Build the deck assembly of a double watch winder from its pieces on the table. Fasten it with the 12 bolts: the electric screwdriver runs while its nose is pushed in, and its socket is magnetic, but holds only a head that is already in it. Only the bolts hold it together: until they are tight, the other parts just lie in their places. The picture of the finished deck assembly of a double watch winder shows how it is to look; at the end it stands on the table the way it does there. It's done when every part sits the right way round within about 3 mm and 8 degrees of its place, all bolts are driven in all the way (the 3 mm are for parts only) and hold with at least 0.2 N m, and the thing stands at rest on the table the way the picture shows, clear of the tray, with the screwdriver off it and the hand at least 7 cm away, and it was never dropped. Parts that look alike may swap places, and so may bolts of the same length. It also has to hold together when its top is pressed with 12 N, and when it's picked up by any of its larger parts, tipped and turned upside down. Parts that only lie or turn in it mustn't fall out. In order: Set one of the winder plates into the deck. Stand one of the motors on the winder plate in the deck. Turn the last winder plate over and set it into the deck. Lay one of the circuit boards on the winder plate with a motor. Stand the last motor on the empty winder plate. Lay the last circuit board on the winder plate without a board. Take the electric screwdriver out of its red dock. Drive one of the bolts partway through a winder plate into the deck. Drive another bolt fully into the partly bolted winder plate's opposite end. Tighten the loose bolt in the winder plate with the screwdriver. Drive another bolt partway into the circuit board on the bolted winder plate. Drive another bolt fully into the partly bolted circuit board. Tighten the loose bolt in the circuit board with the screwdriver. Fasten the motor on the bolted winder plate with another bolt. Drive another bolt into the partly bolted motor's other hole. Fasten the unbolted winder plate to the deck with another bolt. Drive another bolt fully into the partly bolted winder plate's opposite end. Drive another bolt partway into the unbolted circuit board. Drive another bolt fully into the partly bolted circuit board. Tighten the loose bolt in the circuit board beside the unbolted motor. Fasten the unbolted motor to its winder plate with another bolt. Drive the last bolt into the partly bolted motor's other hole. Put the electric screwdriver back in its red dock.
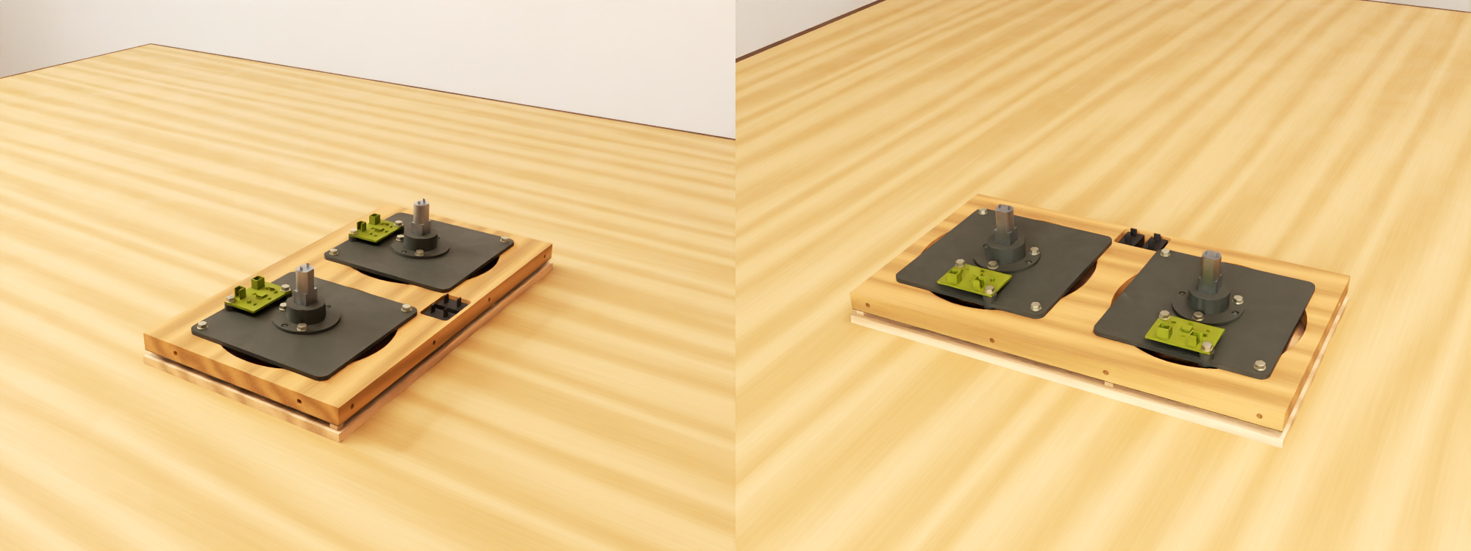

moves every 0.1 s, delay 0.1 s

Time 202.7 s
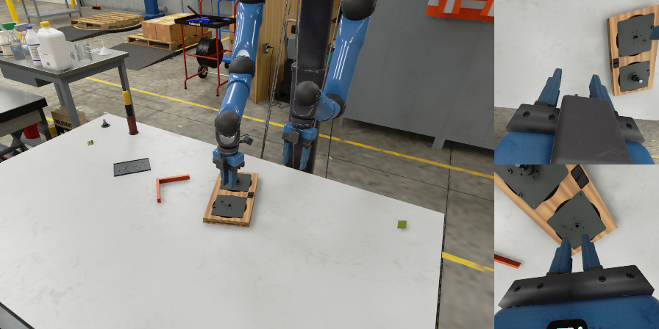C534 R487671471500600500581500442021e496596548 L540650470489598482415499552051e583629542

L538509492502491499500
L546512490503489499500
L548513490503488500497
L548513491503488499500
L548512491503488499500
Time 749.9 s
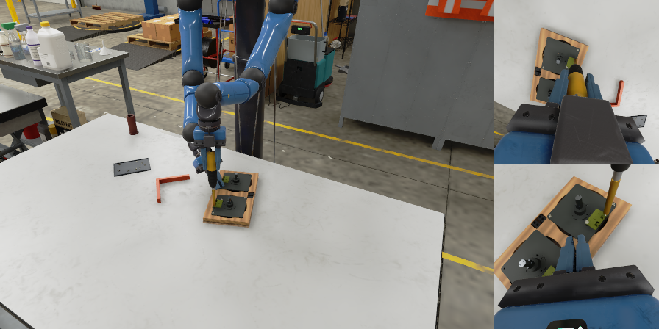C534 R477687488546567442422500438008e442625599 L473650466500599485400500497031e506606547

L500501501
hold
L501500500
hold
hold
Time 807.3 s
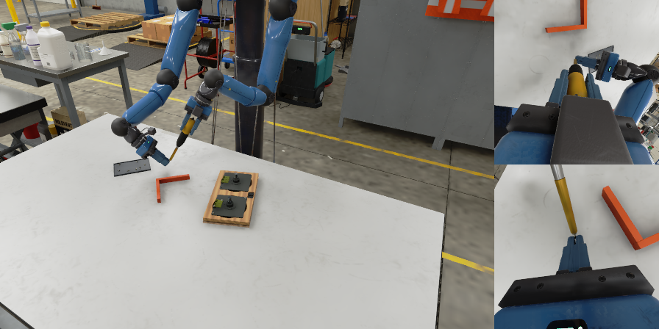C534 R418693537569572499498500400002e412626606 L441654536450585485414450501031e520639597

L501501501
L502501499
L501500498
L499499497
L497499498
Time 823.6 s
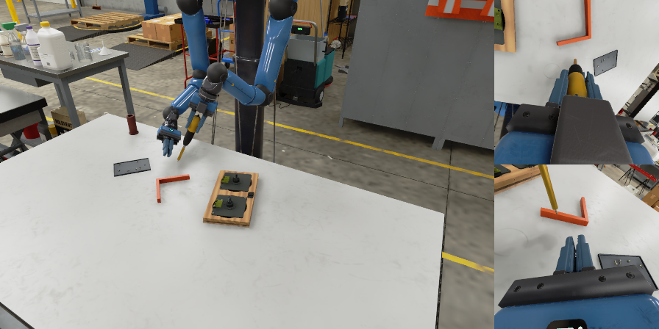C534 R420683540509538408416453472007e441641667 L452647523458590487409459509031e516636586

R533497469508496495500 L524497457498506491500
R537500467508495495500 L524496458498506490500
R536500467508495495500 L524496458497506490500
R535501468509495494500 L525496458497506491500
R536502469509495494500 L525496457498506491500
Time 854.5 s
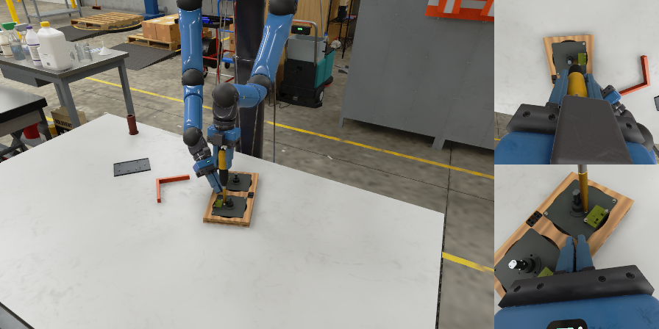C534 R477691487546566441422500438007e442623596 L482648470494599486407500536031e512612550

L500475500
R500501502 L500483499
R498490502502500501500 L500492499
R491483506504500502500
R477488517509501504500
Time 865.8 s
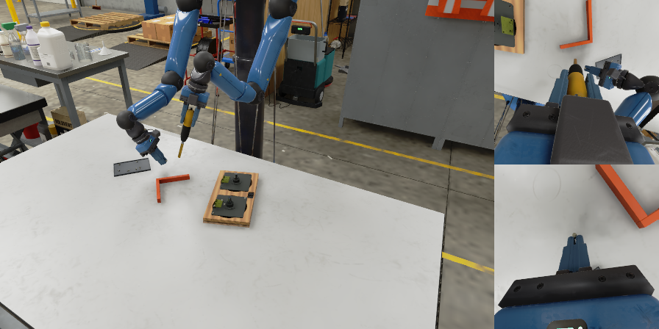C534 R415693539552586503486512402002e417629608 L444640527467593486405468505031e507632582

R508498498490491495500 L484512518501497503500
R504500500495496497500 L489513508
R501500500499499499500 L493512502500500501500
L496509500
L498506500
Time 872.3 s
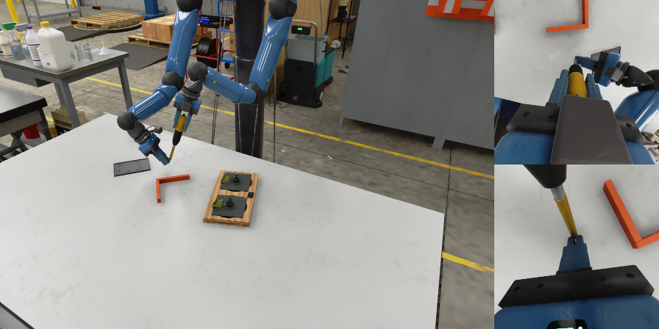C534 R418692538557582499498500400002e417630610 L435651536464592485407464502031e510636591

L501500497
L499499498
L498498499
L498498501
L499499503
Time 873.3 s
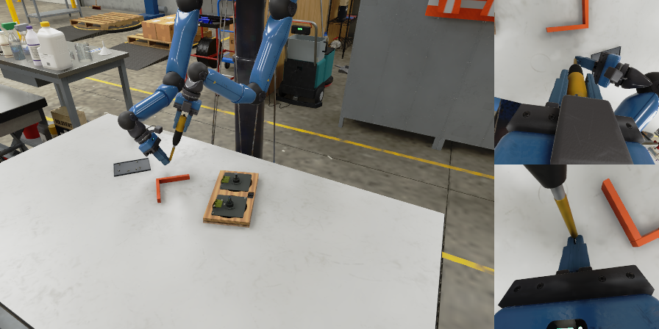C534 R418692538557582494492498400002e417631612 L435652536464592485407464502031e510635591

R501499501494516500500
R501499501493516500500 L500499501
R500499501493516500500
R500499501494516500500
R501499500494515500500
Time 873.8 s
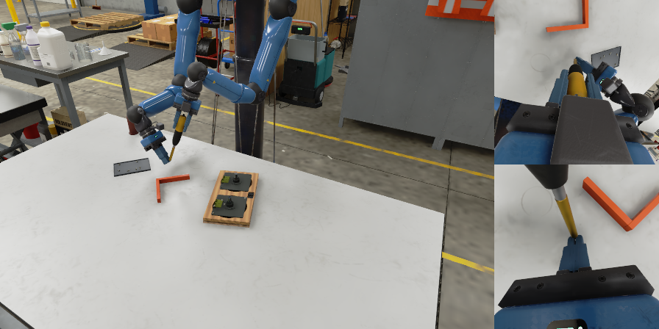C534 R418692538549579465460485410002e425639630 L435651536464592485407464502031e509635591

R501499501494515500500
R501499501494516500500
R501499501493516500500
R501500501493516500500
R501500501494516499500
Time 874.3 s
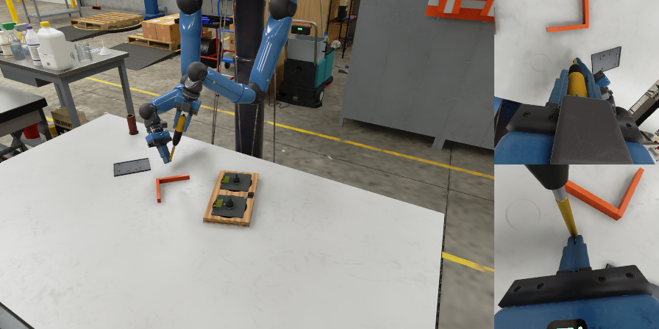C534 R418692538535574442435475428001e432642644 L435651536464592485407464502031e509635591

R501500501494515500500
R501499501494515500500
R501499501494515500500 L500499500
R501499501495510500500
hold
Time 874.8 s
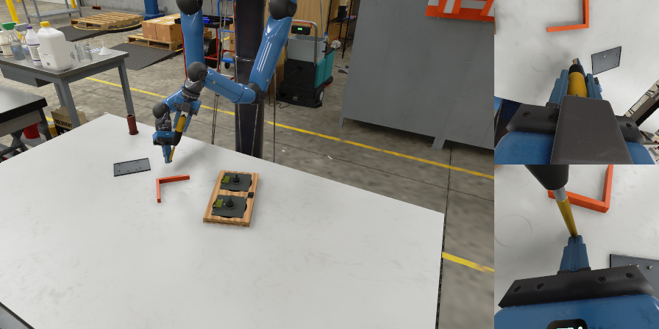C534 R419692539518568429419469450000e437643654 L435652536465592485407464502030e509635591

hold
R500500500500500500500
hold
hold
hold
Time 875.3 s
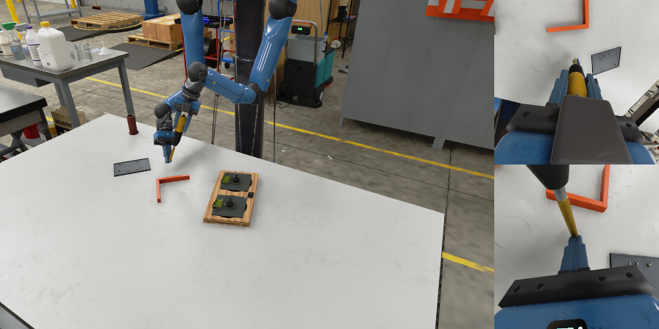C534 R418692539517567428418468452000e437643655 L435652536464592485407464502031e509635591

hold
hold
hold
hold
L500500500
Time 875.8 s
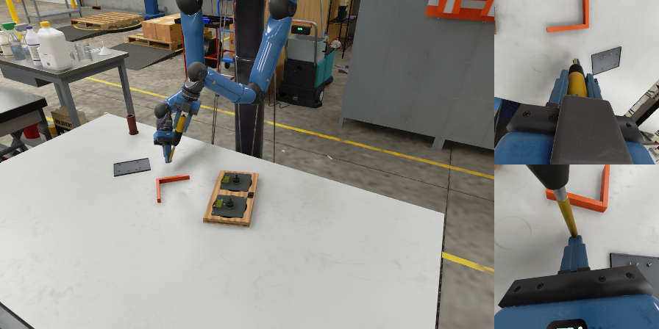C534 R418692539517567428418468452000e437643655 L435652536465592485407464502031e509635591

L500499501
L500499501
hold
L500499500
hold
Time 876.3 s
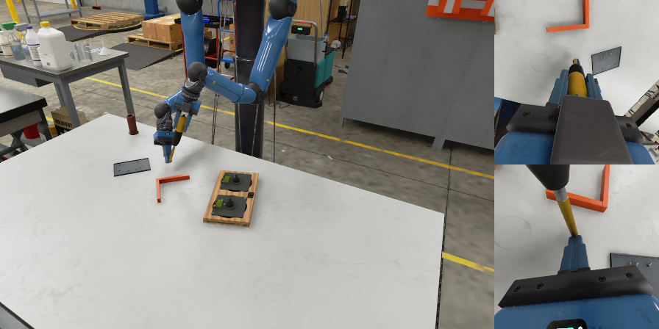C534 R419692539517567428418468451000e437643655 L435652536465592485407464502031e509635591

hold
hold
hold
hold
hold
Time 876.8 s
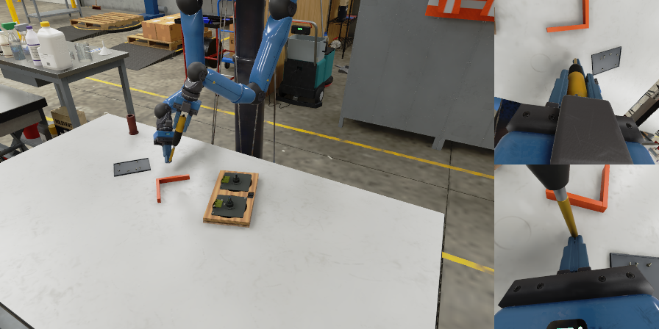C534 R418692539517567428418468451000e437643655 L435652536465592485407464502031e509635591

hold
hold
hold
hold
hold
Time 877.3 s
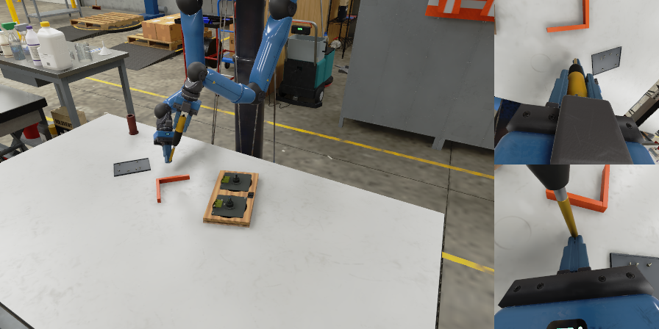C534 R418692539517567428418468451000e437643655 L435652536465592485407465502031e509635591

hold
hold
hold
hold
hold
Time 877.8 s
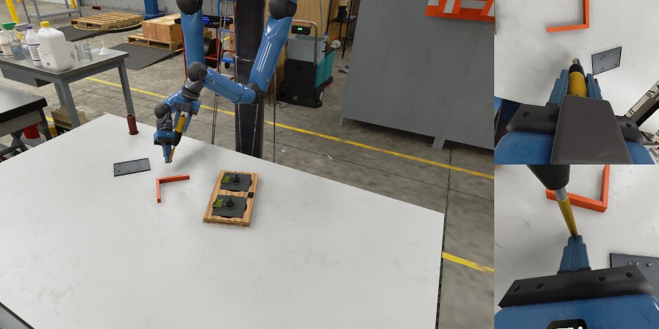C534 R418692539517567428418468452000e437643655 L435652536465592485406465502031e509635591

hold
R501500500500500500514
R501500500500500500509
hold
hold
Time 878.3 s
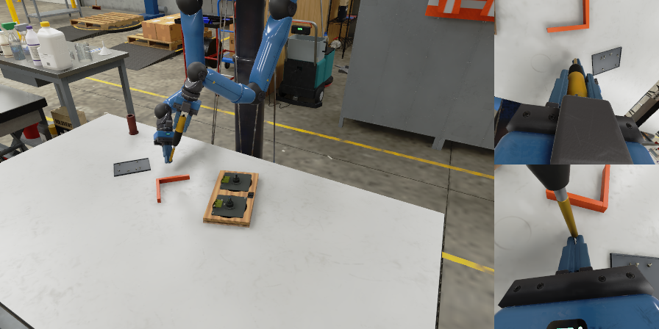C534 R419692539517567428418468451010e437643655 L435652536465592485407464502031e509635591

hold
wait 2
R499501500
R499502500
R498503500
R498505501
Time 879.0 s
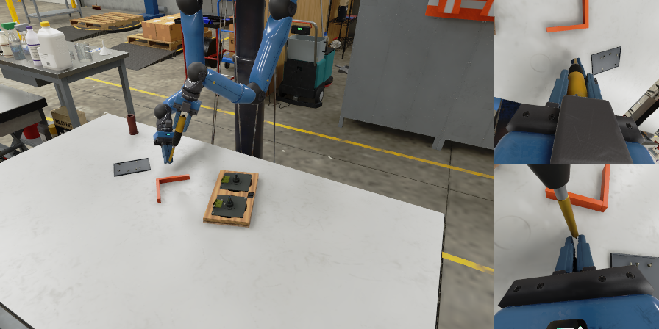C534 R418693539517567428418468451009e437643655 L435652536464592485407464502031e509635591

R498505501
R498505500
R498503500
hold
hold
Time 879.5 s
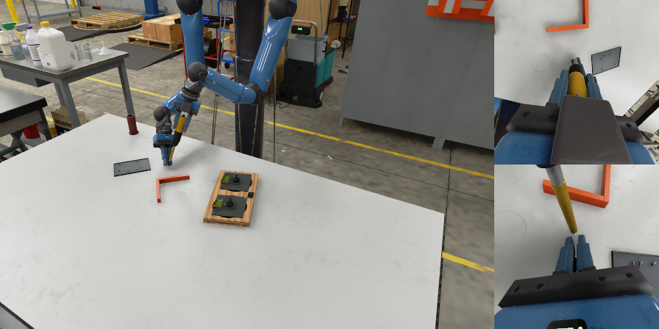C534 R417696539517567428419468451009e437643654 L435652536464592485407464502031e509635591

hold
hold
hold
hold
hold
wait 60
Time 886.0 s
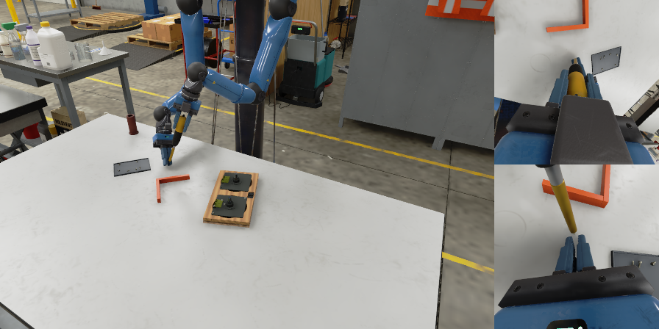C534 R417696539517567428418468451009e437643654 L435652536464592485407464502031e509635591

hold
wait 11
R499496505 L502492501
R497488512 L506481501
R498481512 L507471499
R503474504500500499500 L505466497
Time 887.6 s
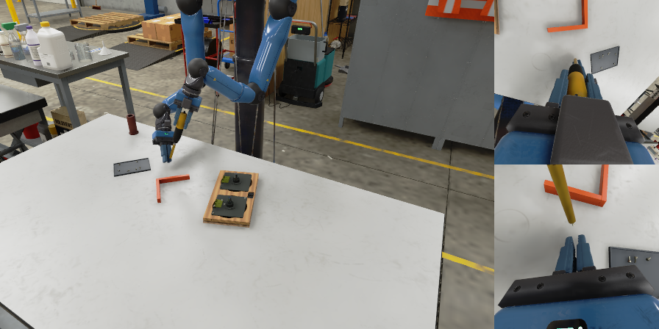C534 R416691542517567428418468452009e438642658 L436645536464592485407464502031e508634589

R513478492501499498500 L505471486499499498500
R526489479502498497500 L509484467499498496500
R534497472502497496500 L513494454499497495500
R536500470502497495500 L517498451499497494500
R536500470502497495500 L520498452498497494500
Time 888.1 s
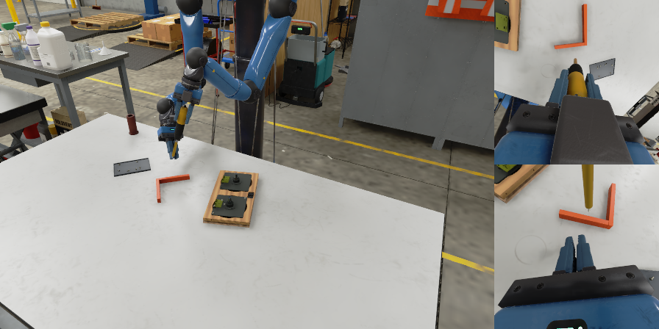C534 R430685532524568431418475448009e435643650 L442637518473595483404472499031e502627577

R537500471502497496500 L523499453498497494500
R538500471502497496500 L526499455499497494500
R538499470502497495500 L529498457500497494500
R538499469502497495500 L533499460500497494500
R538499468502497495500 L537500462500498495500
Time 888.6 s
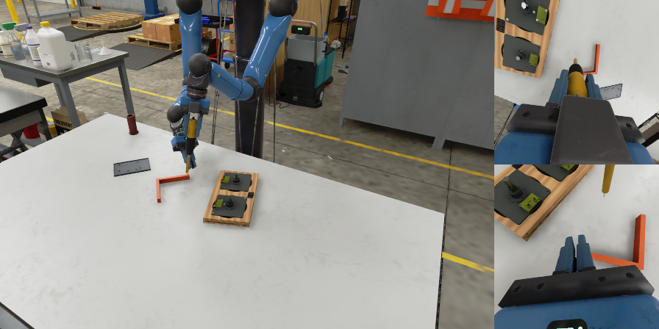C534 R449685516532568434420483443009e435641637 L455637496484597481402482494031e503621566

R538499469502496496500 L541500466500498495500
R538500470502497496500 L543499471501498494500
R539500471502497495500 L542498471501498494500
R538499471502497495500 L539497467502498494500
R536498472502497496500 L533498466502498495500
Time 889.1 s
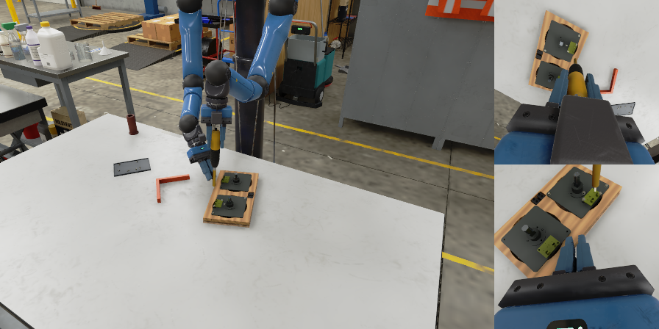C534 R471686499542568440422493438009e439635616 L478637477495598483401493490031e509615555

R533499472502497496500 L526501469501499496500
R526501477502498496500 L518506478501499497500
R516503486 L509510490500499498500
R507504494500499499500 L503511498
L500509502
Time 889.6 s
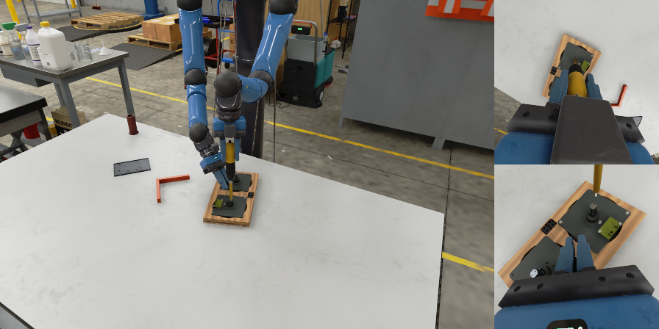C534 R485687487549567444425500434009e445621595 L489642465501599485401500488031e513608546

R499499501500500500500 L499506502
L499505501
L500505500
L501504501
L500502501
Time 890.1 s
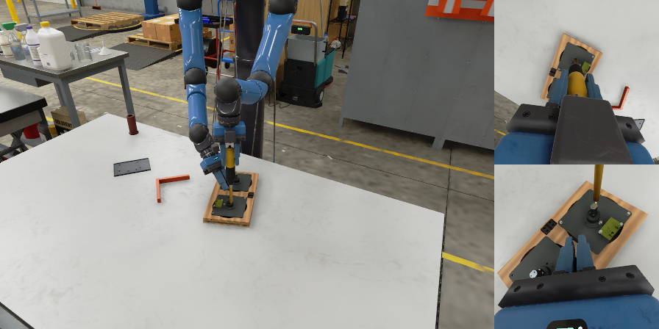C534 R485687487549567444425500434009e445621595 L489646465501599485401500488031e513609547

L500500501
L500500501
hold
L500499500
hold
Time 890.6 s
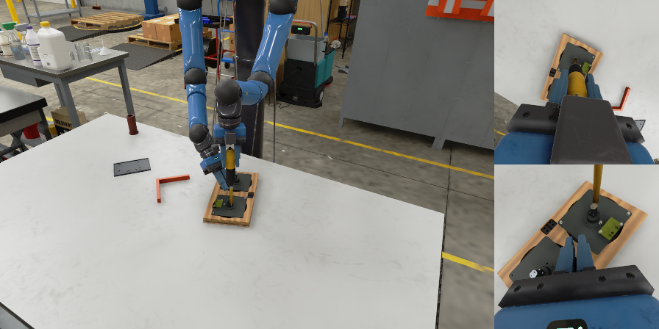C534 R485687487549567444425500434009e445621595 L489647465501599485401500488031e513609547

hold
hold
hold
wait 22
L500500501
L500503501
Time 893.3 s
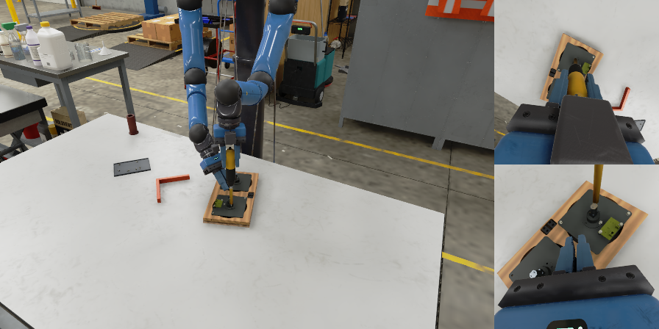C534 R485687487549567444425500434009e445621595 L489647465501599485401499488031e513609547

L500504501
L500502501
L500501500
L500501500
hold
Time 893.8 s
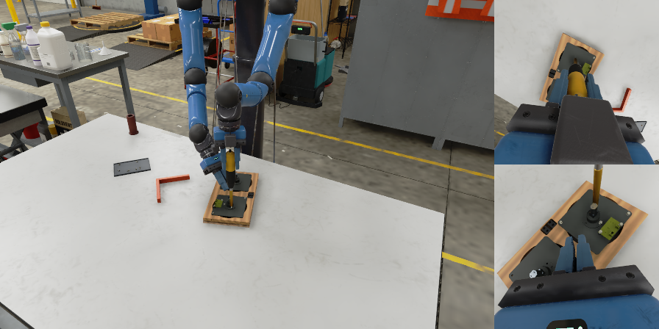C534 R485687487549567444425500434009e445621595 L489649465501599485401500488031e513610548

L500500501
L500500501
L500500501
L500500500
L500501501
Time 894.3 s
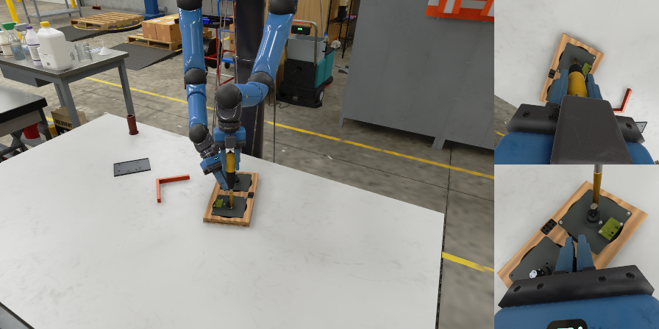C534 R485687487549567444425500434009e445621595 L489650465501599485401500488031e513610548

hold
hold
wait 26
L501499500
L501500500
hold
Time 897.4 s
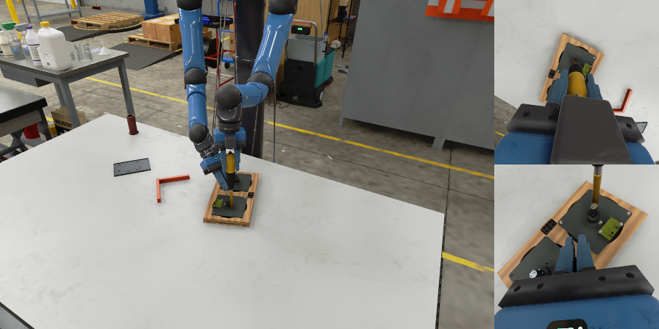C534 R485687487549567444425500434009e445621595 L489651465501599485401500488031e514610548

L500500500
L500501500
L500501501
hold
hold
